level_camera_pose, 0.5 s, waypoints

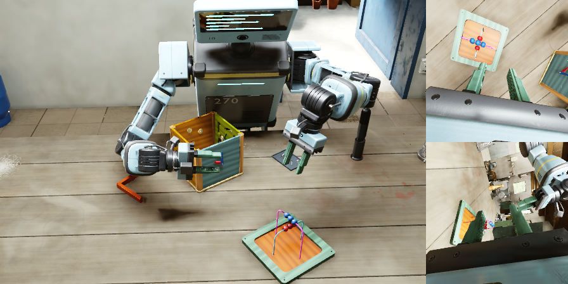R -5 831 1081, 99 11 6, 11 -99 1, 46. L 215 774 991, -26 96 -10, -62 -9 78, 40. Base. Camera 1049, -1 57 82, 100 2 0
R499708520599511506511401501046 L554694498474596490438491578040 B500500500

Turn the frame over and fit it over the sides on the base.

R499708519599511502511401500046 L554701490485599494405487528040
